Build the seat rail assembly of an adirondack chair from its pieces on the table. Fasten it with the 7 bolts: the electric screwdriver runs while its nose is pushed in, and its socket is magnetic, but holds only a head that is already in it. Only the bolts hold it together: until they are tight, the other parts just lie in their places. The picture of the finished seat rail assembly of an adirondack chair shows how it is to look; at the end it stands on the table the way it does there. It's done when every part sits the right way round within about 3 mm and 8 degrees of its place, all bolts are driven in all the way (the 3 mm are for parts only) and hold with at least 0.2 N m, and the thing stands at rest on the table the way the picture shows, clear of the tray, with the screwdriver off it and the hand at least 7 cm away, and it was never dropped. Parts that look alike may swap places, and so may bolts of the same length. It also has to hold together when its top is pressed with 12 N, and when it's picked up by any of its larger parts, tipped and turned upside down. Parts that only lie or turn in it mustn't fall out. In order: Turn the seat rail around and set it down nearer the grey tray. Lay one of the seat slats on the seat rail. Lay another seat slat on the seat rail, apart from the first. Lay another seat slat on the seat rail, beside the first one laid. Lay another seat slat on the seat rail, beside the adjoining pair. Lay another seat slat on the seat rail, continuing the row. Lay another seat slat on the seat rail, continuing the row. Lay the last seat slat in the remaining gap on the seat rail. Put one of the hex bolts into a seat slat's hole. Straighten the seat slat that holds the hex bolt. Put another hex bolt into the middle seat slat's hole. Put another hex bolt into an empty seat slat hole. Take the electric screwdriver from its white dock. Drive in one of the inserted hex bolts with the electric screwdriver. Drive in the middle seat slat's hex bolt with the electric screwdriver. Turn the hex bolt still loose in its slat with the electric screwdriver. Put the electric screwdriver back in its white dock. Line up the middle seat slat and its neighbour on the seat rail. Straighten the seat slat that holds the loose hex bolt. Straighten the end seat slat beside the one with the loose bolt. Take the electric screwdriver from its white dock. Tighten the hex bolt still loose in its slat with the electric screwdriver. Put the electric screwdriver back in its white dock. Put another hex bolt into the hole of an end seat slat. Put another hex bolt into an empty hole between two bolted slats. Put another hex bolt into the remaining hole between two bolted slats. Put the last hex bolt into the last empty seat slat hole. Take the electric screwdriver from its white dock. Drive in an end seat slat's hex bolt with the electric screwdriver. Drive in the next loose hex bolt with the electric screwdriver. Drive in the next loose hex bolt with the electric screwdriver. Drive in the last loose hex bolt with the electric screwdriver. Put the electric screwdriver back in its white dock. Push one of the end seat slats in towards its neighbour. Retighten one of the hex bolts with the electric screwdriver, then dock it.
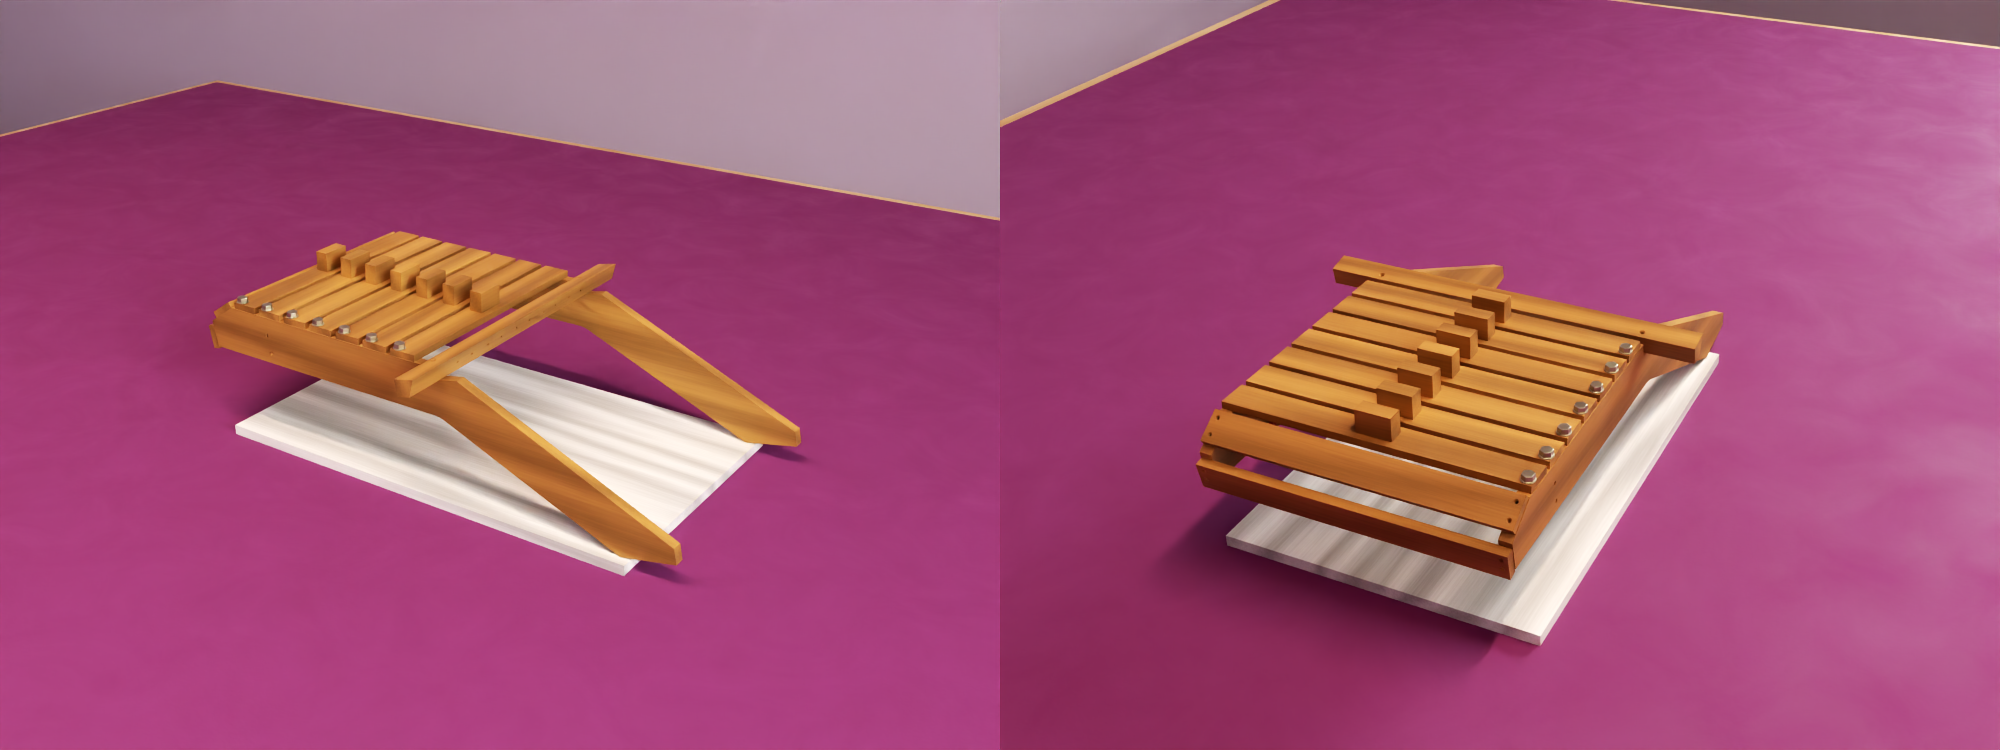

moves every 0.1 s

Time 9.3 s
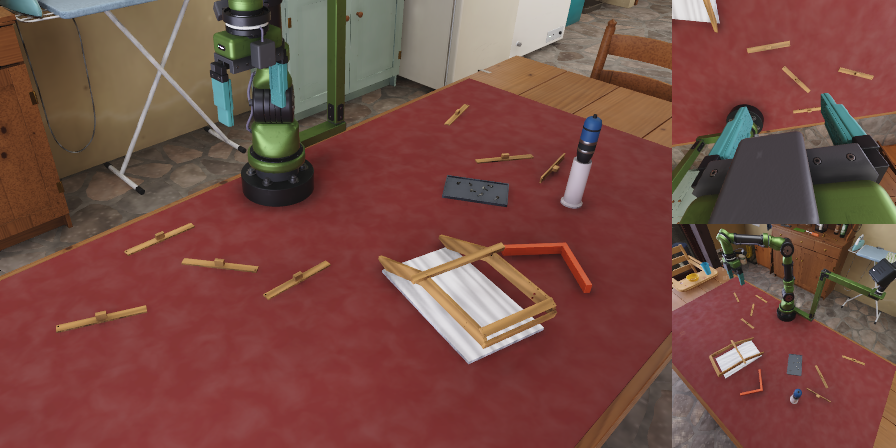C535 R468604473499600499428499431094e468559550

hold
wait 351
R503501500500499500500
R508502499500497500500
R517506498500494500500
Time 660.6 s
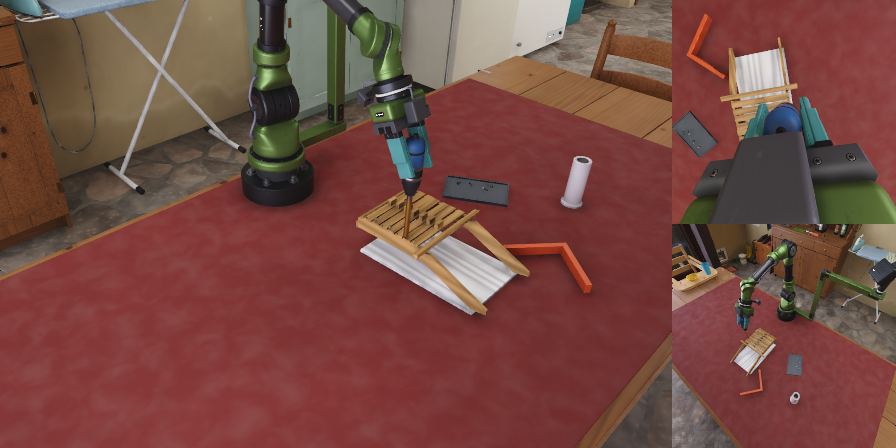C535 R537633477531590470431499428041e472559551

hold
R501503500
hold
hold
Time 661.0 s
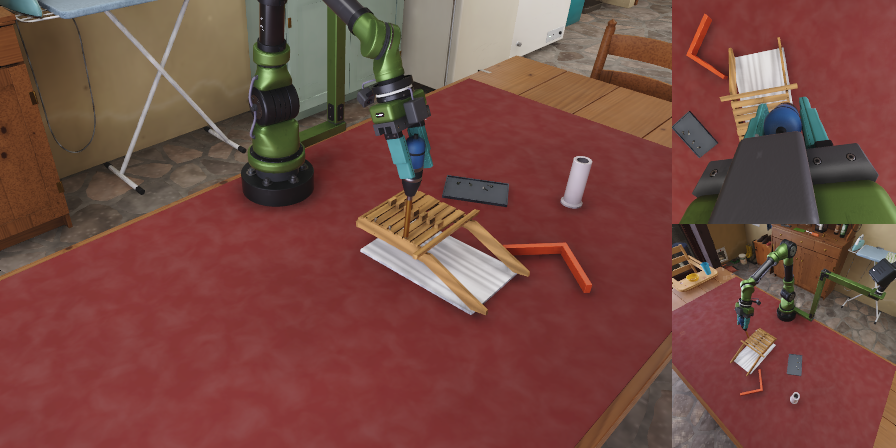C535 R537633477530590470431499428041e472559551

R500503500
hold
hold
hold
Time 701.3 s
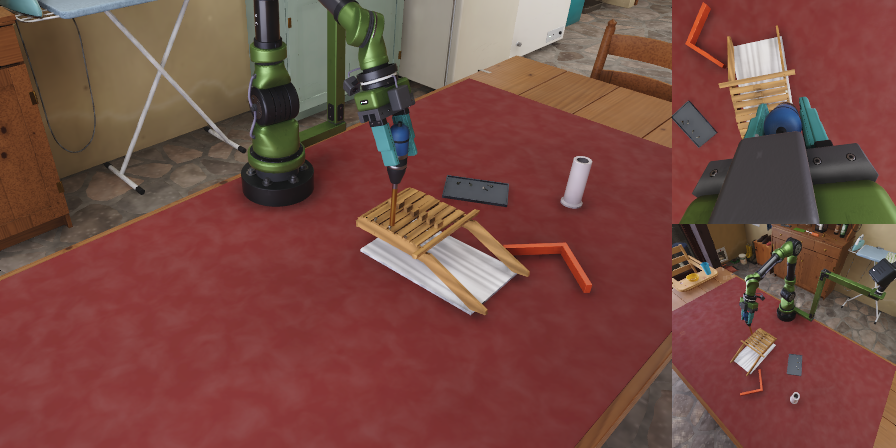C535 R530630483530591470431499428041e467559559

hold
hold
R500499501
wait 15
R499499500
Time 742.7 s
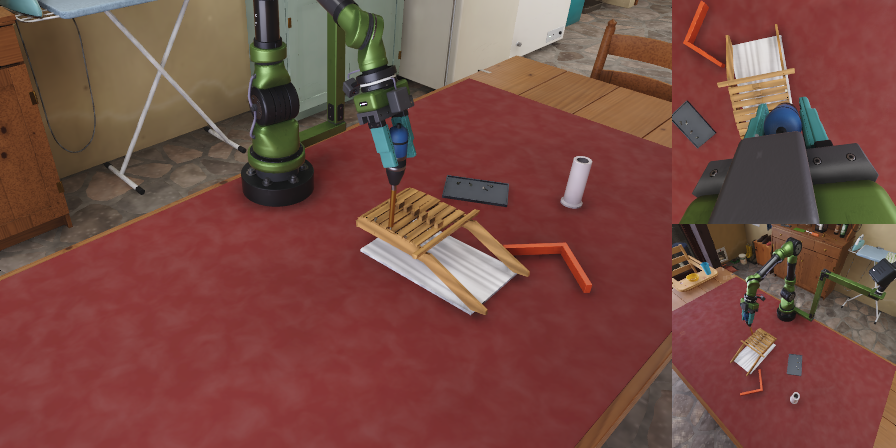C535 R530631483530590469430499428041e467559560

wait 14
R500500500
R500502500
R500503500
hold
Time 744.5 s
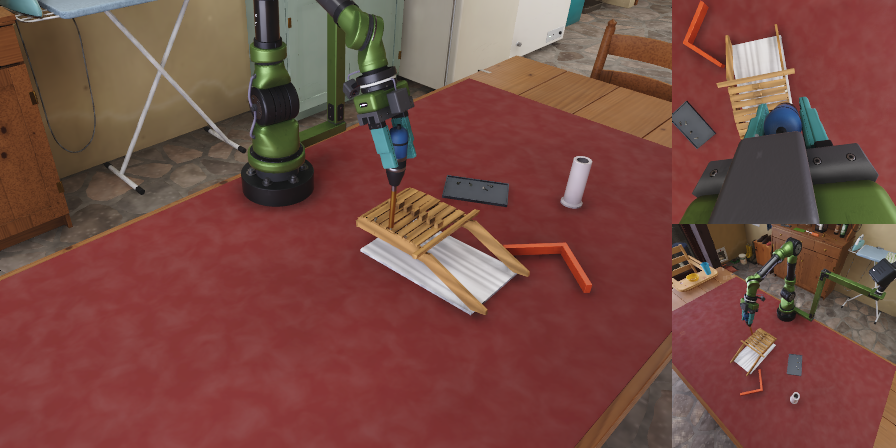C535 R530632483530590469430499428041e467559559

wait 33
R500500500
R500499500
R499498500
R499498501
hold
hold
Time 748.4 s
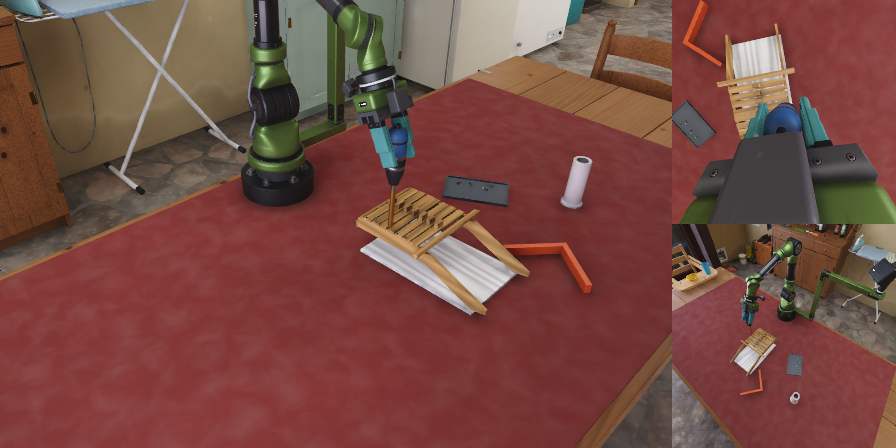C535 R530632483530590469430499428041e467559560

hold
hold
hold
hold
hold
hold
hold
hold
hold
hold
hold
hold
hold
hold
hold
hold
R501500500
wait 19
R500500500
R500501500
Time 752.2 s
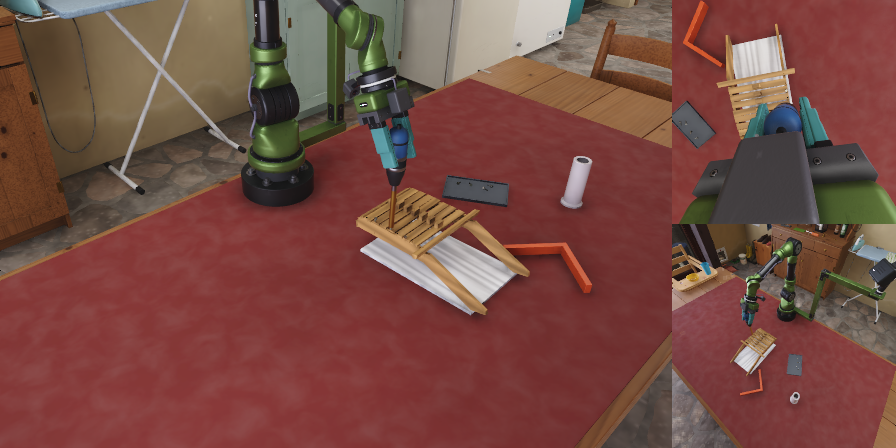C535 R530632483530590469430499428041e467559559

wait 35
R500499500
R500498500
hold
hold
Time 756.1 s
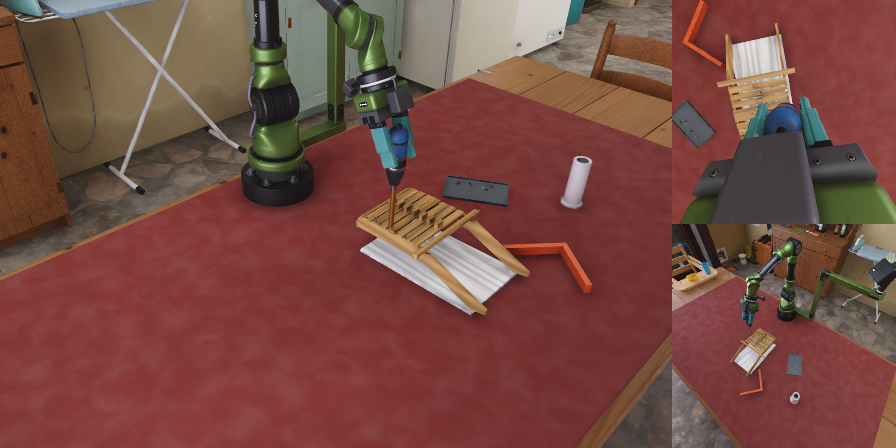C535 R530632484530591470430499428041e467559559

R500499500
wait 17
R500498499
hold
hold
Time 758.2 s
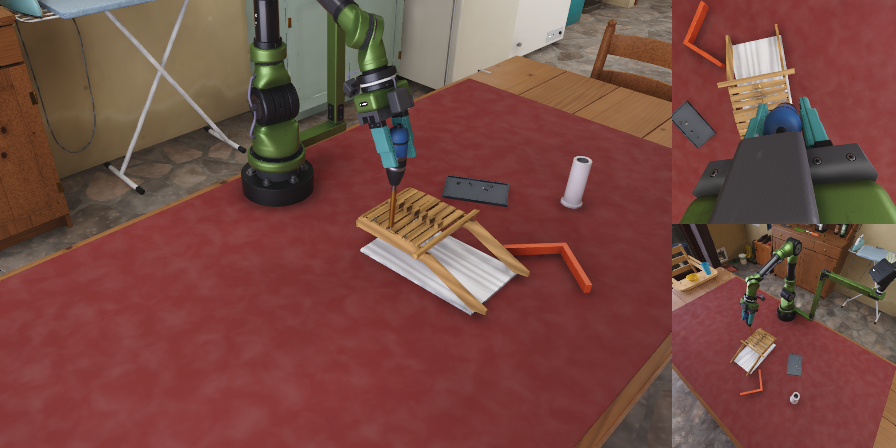C535 R530632483530590469430499428041e467559559

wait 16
R499500500
R499500501
hold
hold
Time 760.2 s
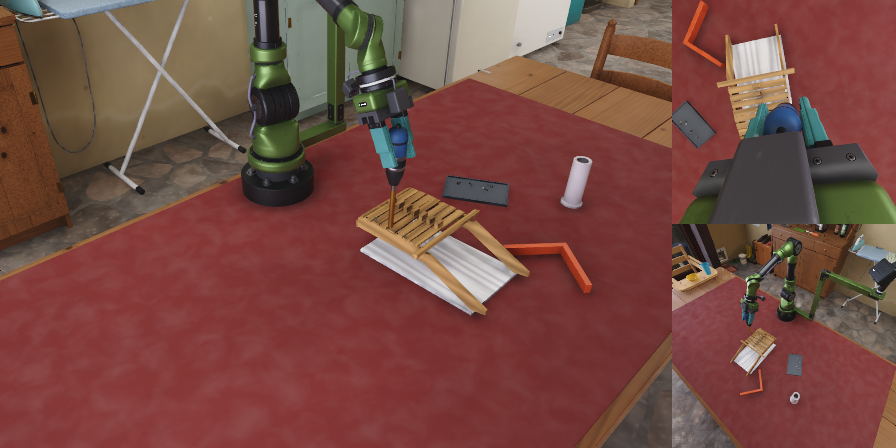C535 R530632483530590469430499428041e467559560

hold
hold
hold
hold
hold
hold
hold
hold
hold
hold
hold
hold
hold
hold
hold
R500500500
R500501500
hold
hold
hold
hold
hold
hold
hold
hold
R500501500
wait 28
R500500500
R500499499
R500499500
hold
R500498501
hold
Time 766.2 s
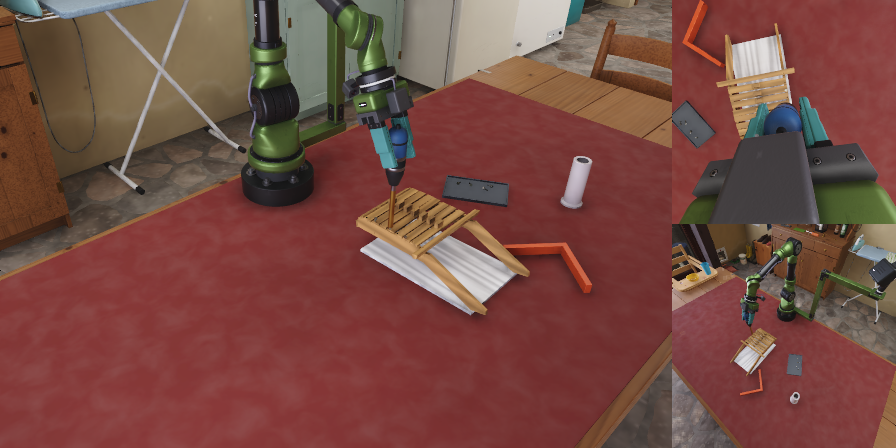C535 R530632484530591470430499428041e467559560

hold
hold
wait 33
R500501500
R501502501
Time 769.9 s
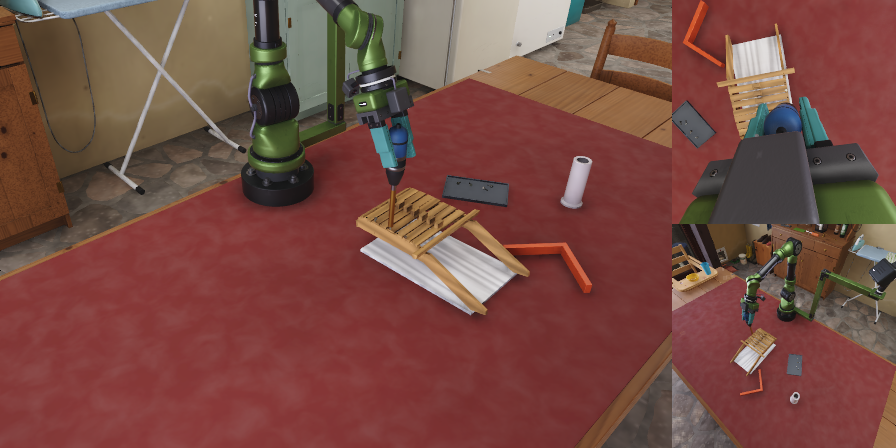C535 R530632483530590469430499428041e467559560

hold
hold
hold
hold
R500501500
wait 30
R500500500
R500499500
hold
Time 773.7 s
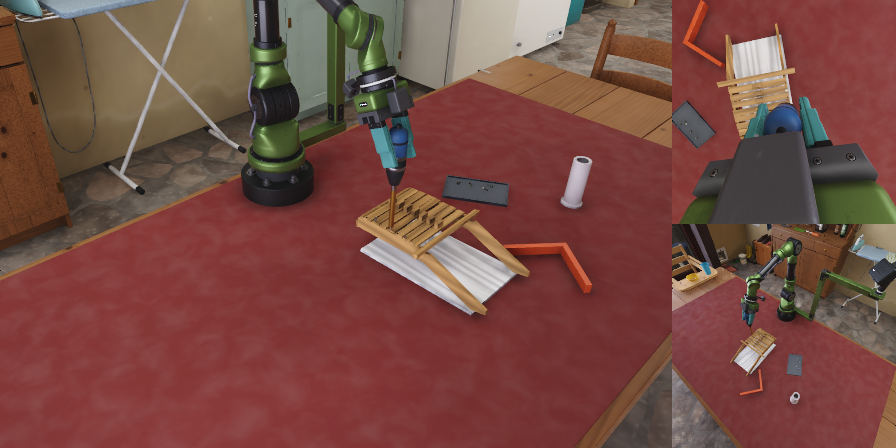C535 R530632484530590469430499428041e467559560

hold
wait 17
R499499500
R499498499
hold
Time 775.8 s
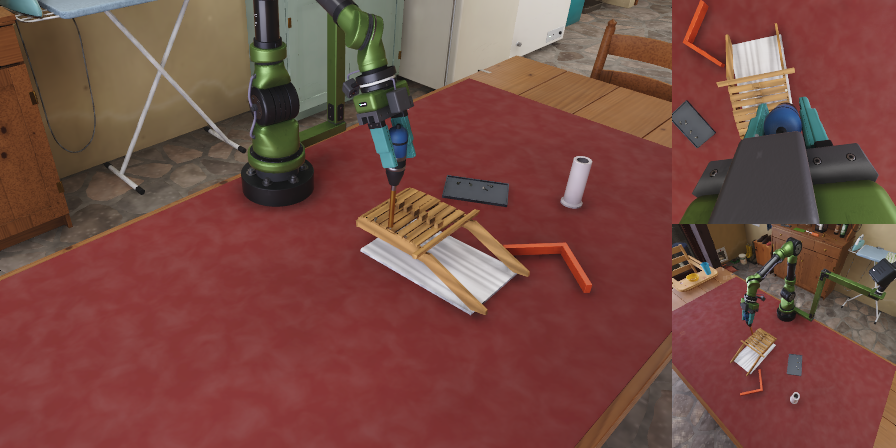C535 R530632484530590469430499428041e467559560

hold
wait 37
R500500501
R500501501
R500501501
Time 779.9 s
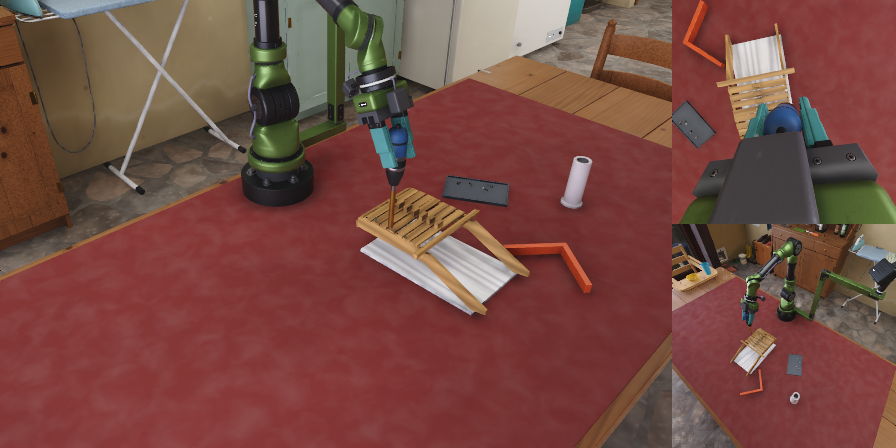C535 R530632483530590469430499428041e467559560

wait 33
R500499500
hold
R500499499
R500499498
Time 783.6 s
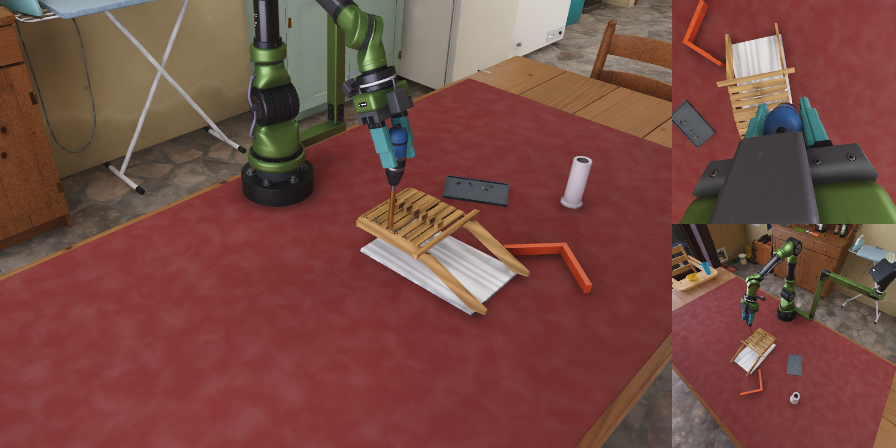C535 R530632484530591470430499428041e467559560

hold
hold
hold
hold
hold
hold
hold
hold
hold
hold
hold
hold
hold
hold
hold
hold
hold
hold
hold
R500500500
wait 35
R501499500
R501498500
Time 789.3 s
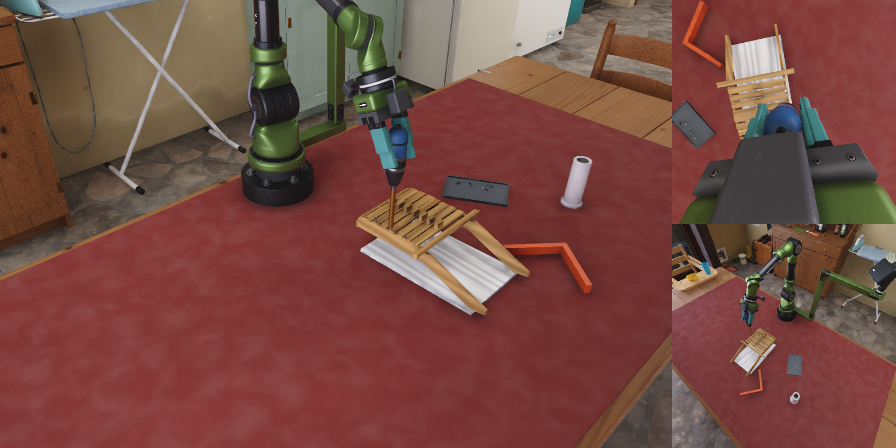C535 R530632483530590469430499428041e467559559

hold
R499498501
hold
R500499500
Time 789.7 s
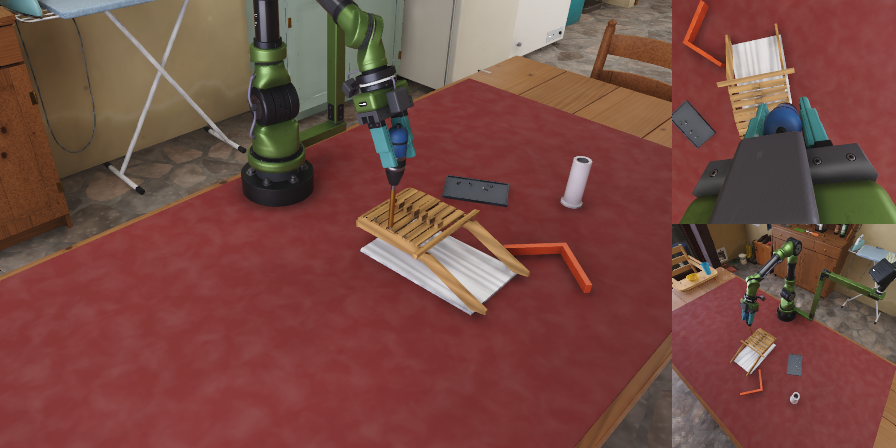C535 R530632483530590469430499428041e467559560

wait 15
R499499500
hold
R499499500
hold
hold
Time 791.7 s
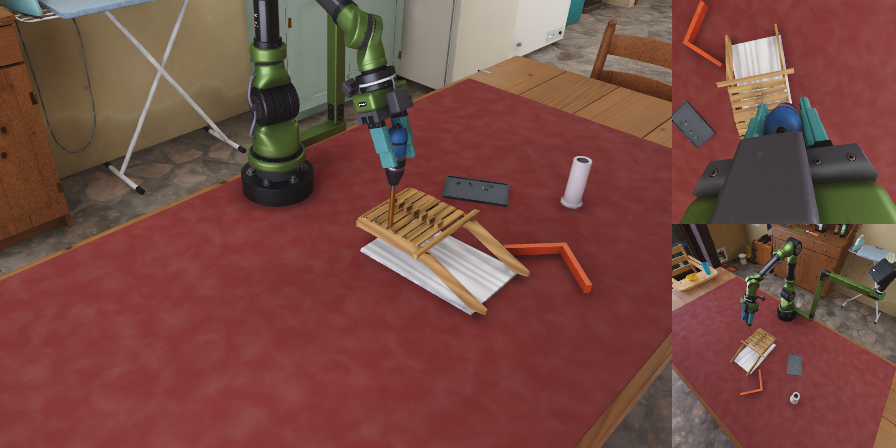C535 R530632483530590469430499428041e467559560

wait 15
R499500500
R499501500
R499501500
hold
hold
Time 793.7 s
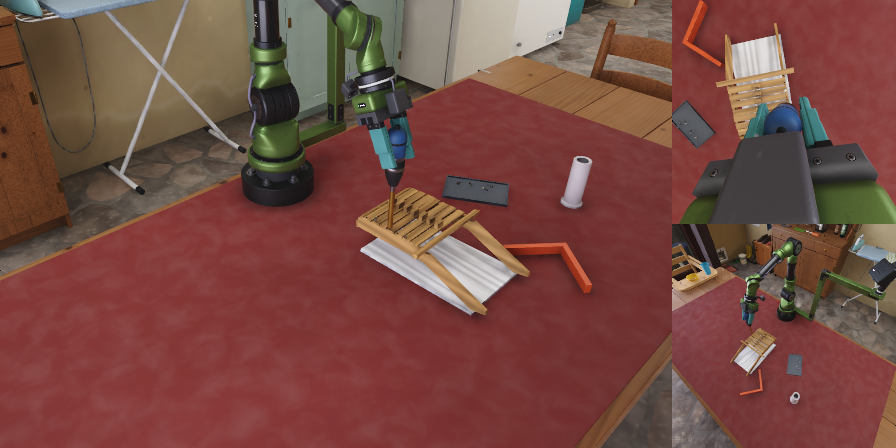C535 R529632483530590469430499428041e467559560

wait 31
R500501500
R500502500
R500504500
R500505500
R500505500
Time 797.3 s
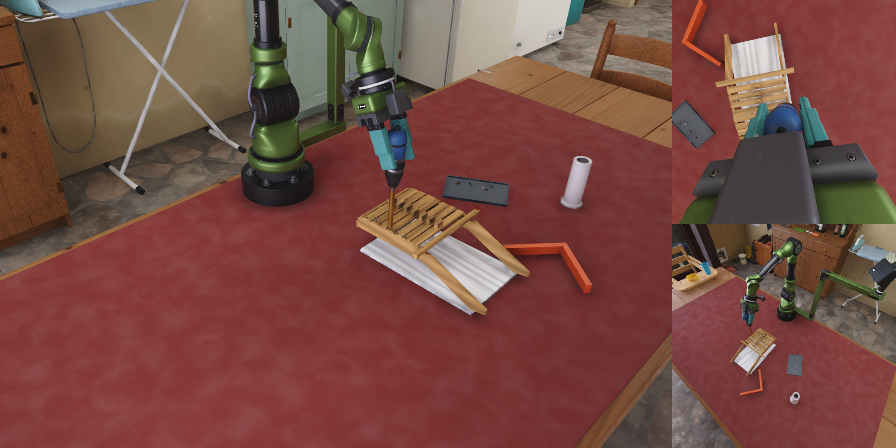C535 R530633483530590469430499428041e467559559

hold
hold
R500503499
hold
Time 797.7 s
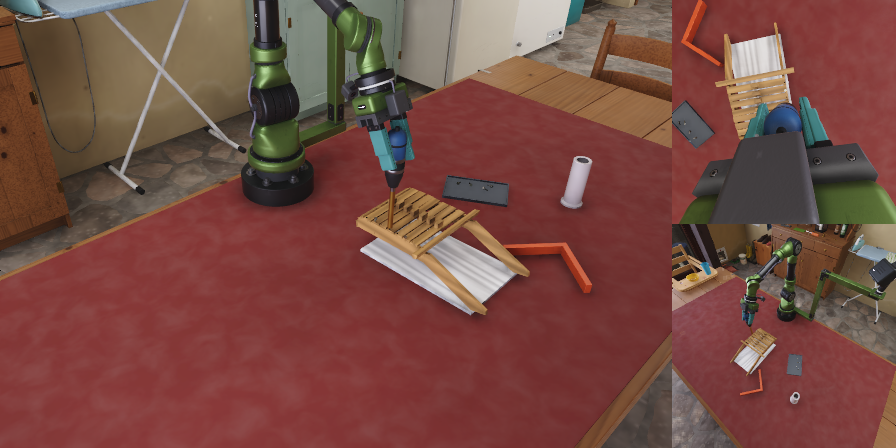C535 R530633483530591470430499428041e467559559

R500503500
hold
hold
hold
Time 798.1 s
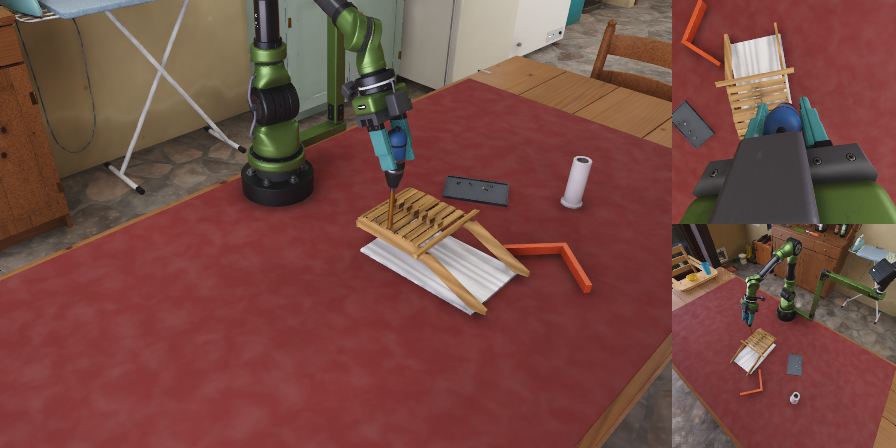C535 R530633483530590470430499428041e467559559

hold
hold
R500503499
hold
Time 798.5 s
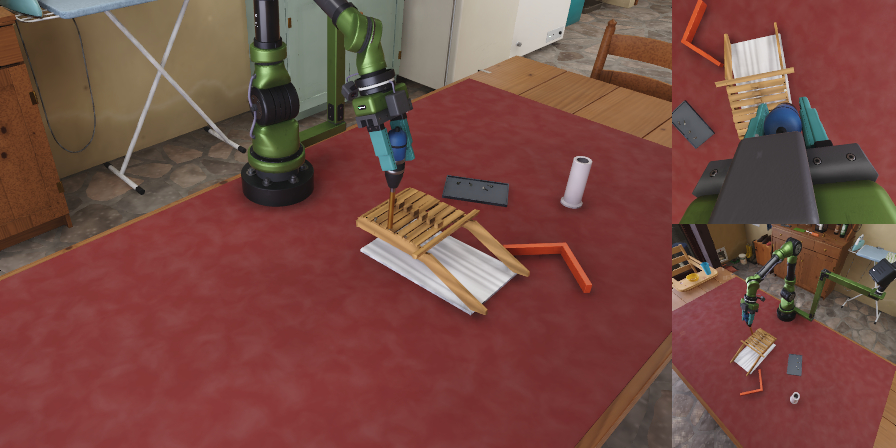C535 R530633483530591470430499428041e467559559

R500503500
R500504500
hold
R500504500
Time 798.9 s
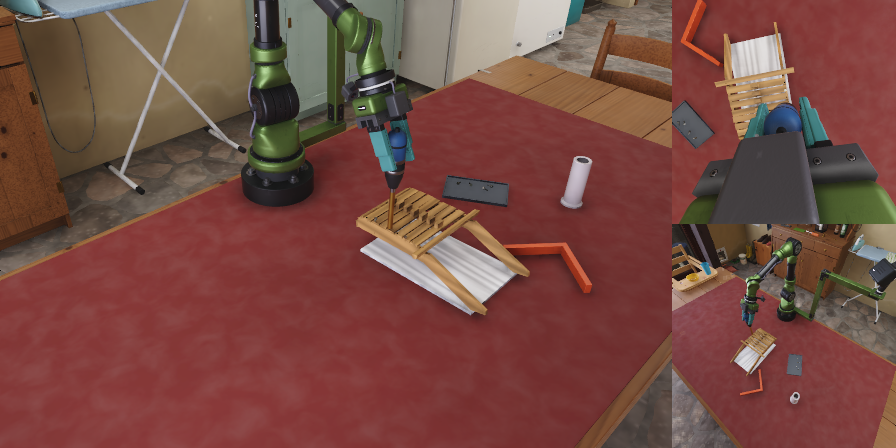C535 R530633483530591470430499428041e467559559

hold
hold
hold
hold
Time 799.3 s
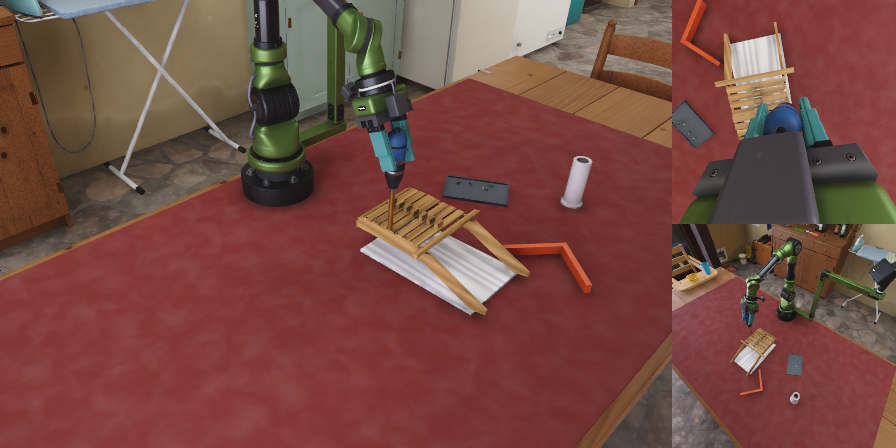C535 R530633483530591470430499428041e467559559

R500502500
hold
hold
R500503500
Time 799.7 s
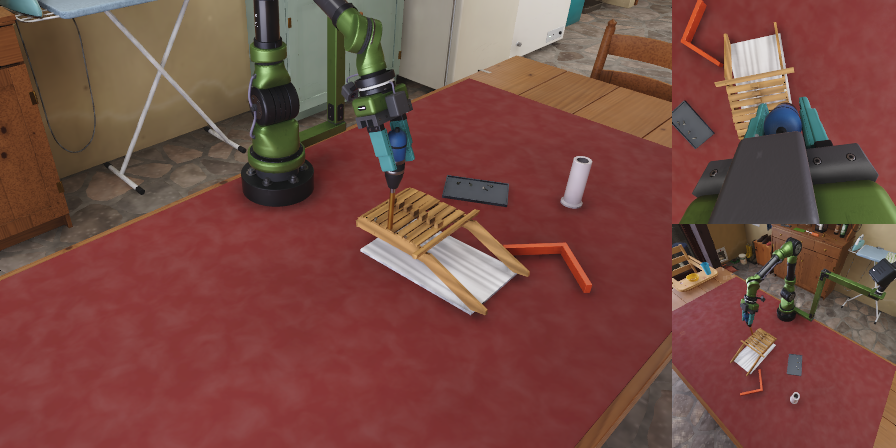C535 R530633483530590470430499428041e467559559

hold
R500503499
hold
hold
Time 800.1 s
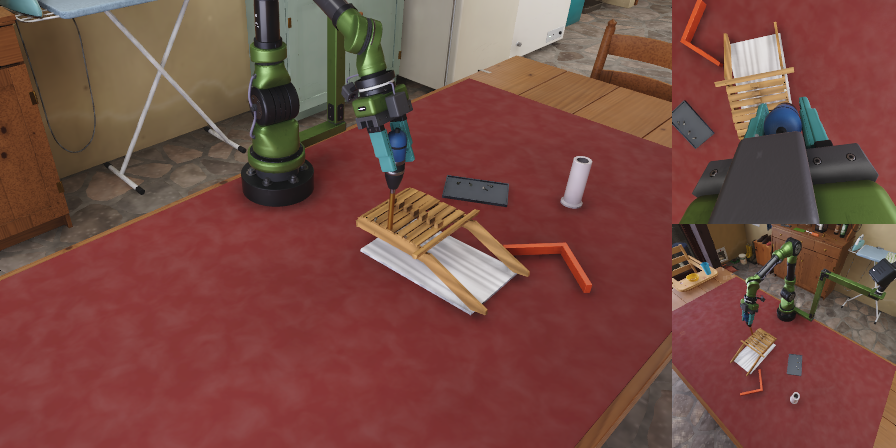C535 R530633483530591470430499428041e467559559

hold
hold
R500503500
hold
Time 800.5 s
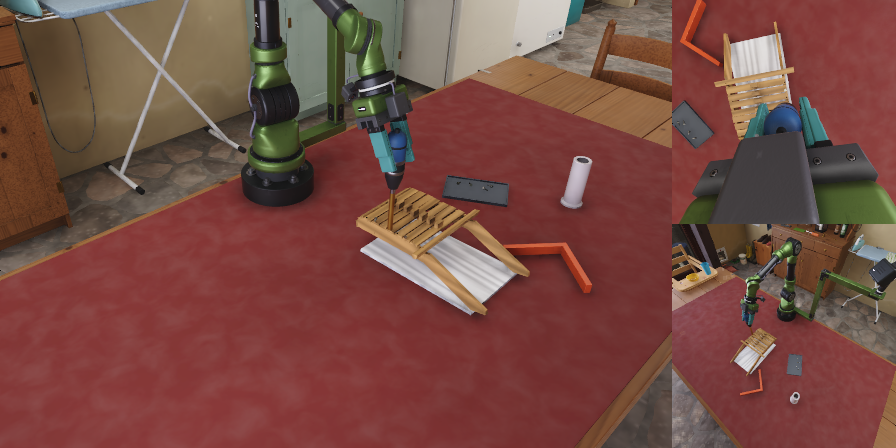C535 R530634483530591470430499428041e467559559

hold
hold
hold
hold
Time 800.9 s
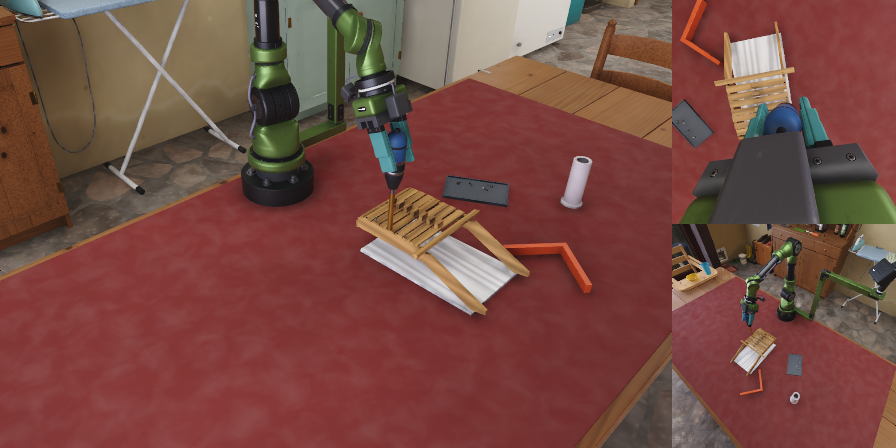C535 R530634483530591470431499428041e467559559

R501503499
hold
hold
R500503500
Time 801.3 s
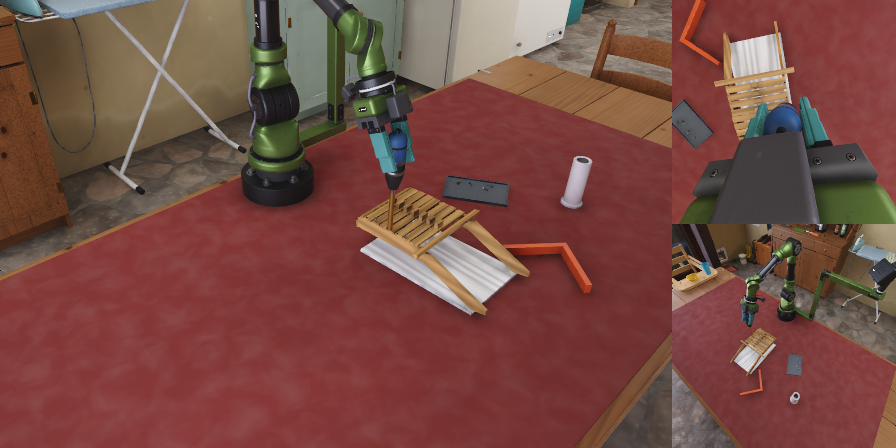C535 R530634483529591470431499428041e467559559

hold
hold
hold
hold
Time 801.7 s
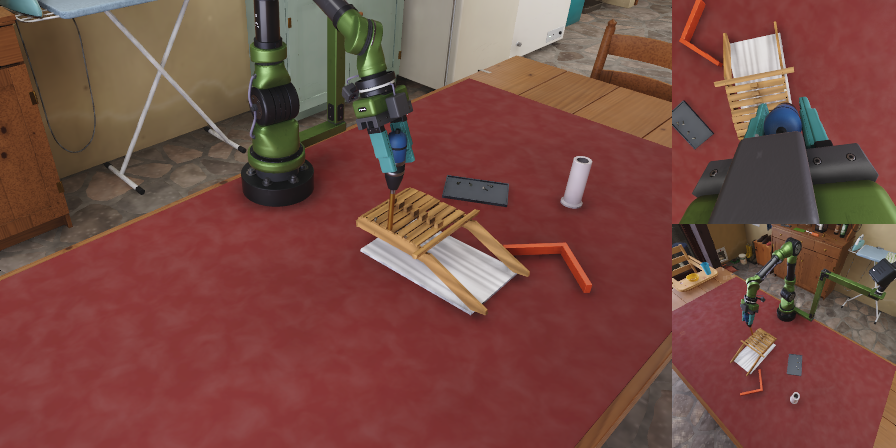C535 R530634483529591470430499428041e467559559

hold
hold
hold
hold
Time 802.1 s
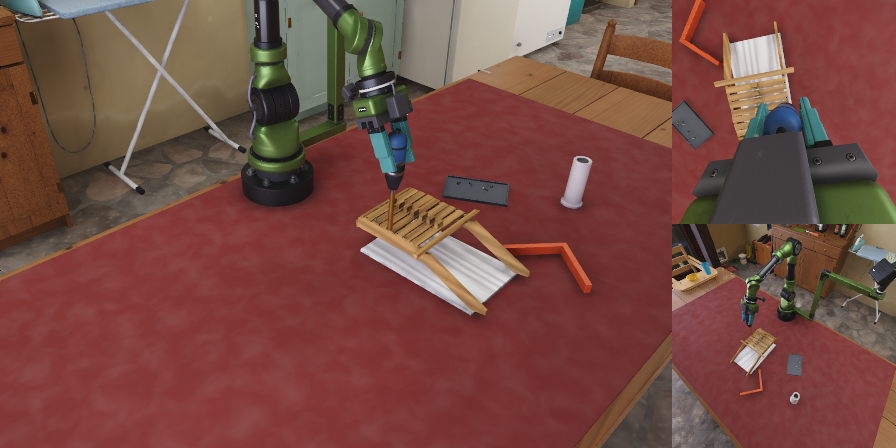C535 R530634483529591470430499428041e467559559

hold
hold
hold
hold
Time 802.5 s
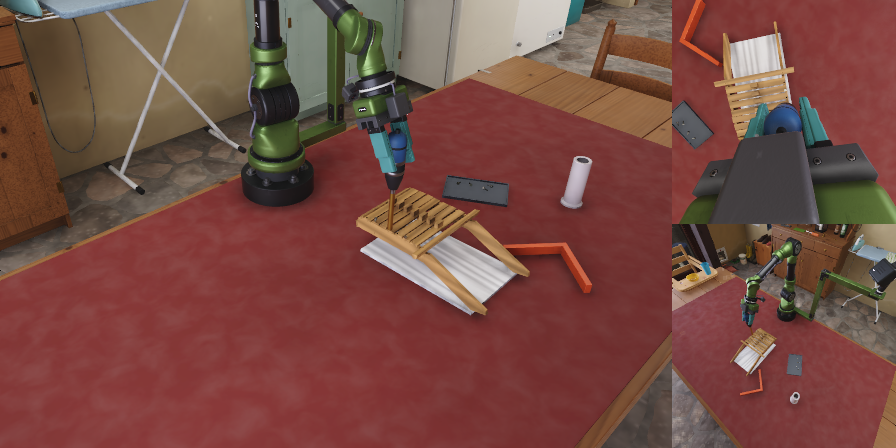C535 R530634483529591470430499428041e467559559

hold
hold
hold
hold
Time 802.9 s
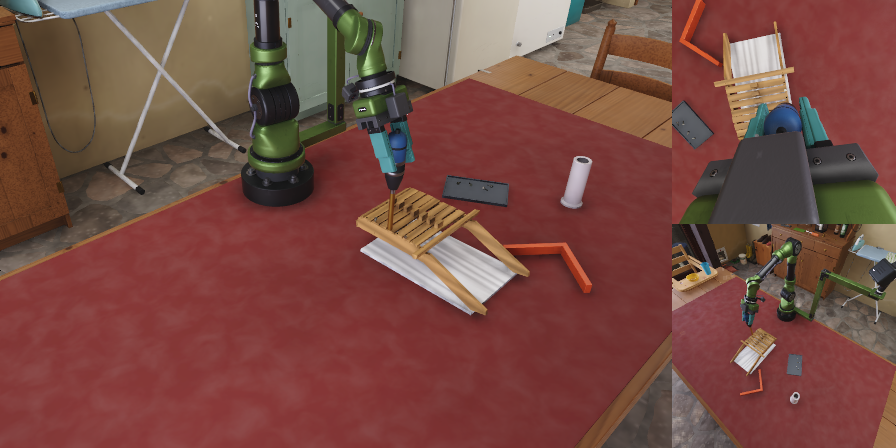C535 R530634483529591470430499428041e467559559

R500503500
hold
hold
R500500500
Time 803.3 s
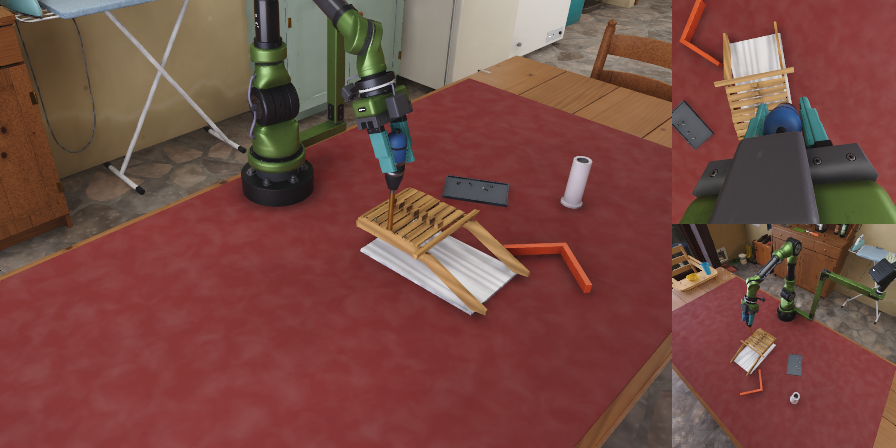C535 R530634483530591470430499428041e467559559

R501498500
R501498500
hold
hold
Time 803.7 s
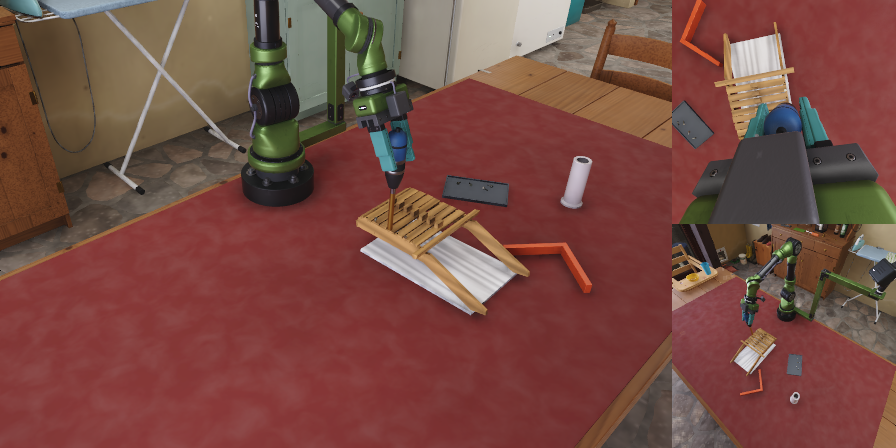C535 R530633483529591470430498428041e467559559

hold
hold
hold
hold
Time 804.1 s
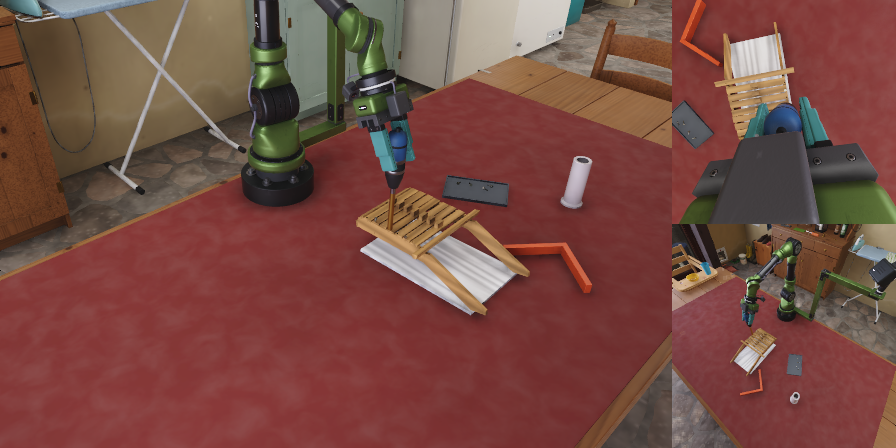C535 R530633483529591469430498428041e467559559

hold
hold
hold
hold
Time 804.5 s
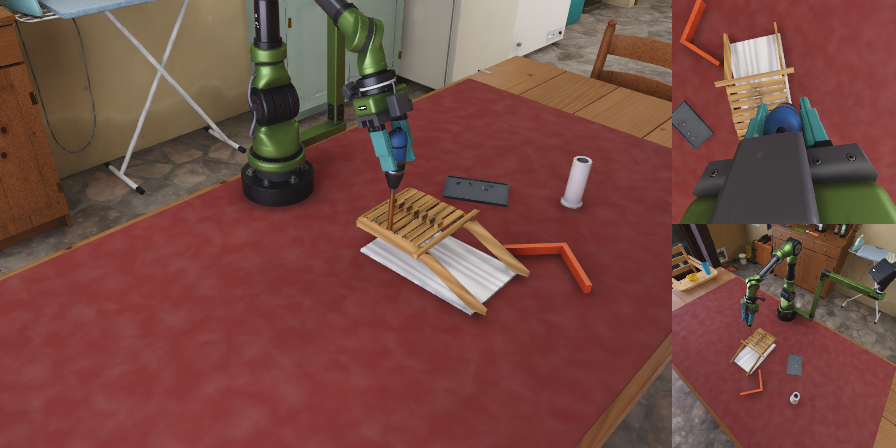C535 R530633483529591469430498428041e467559559

hold
hold
hold
hold
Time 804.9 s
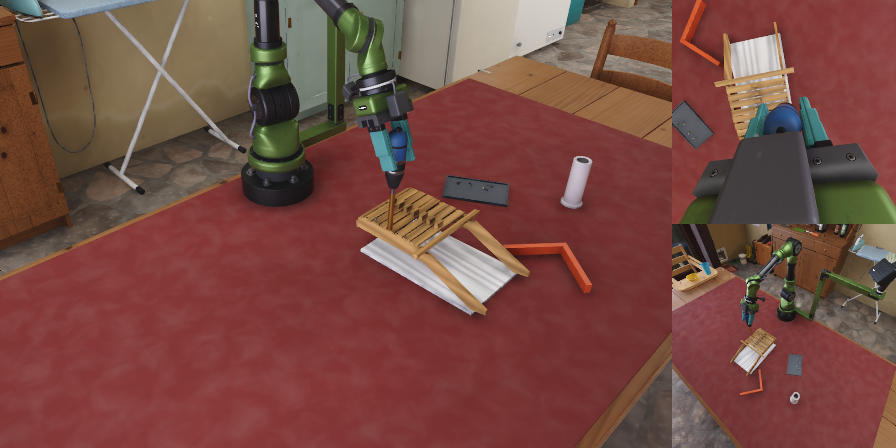C535 R530633483529591469430498428041e467559559

hold
hold
hold
hold
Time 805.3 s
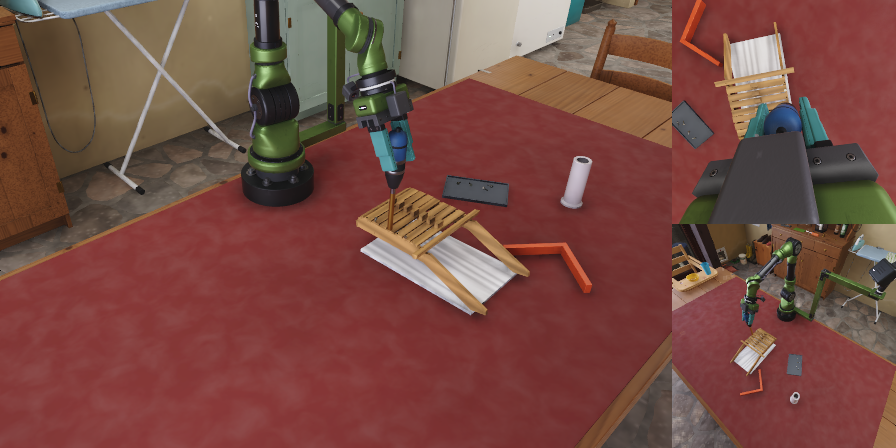C535 R530633483529591469430498428041e467559559

hold
hold
hold
hold
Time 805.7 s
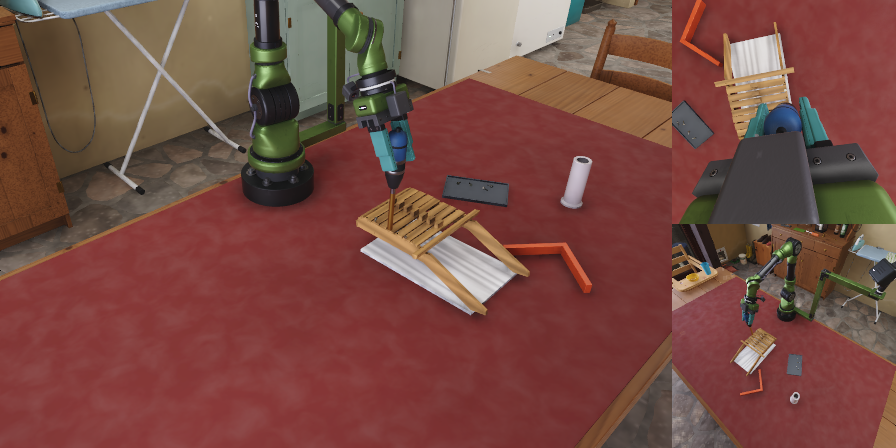C535 R530633483529591469430498428041e467559559

hold
hold
hold
hold
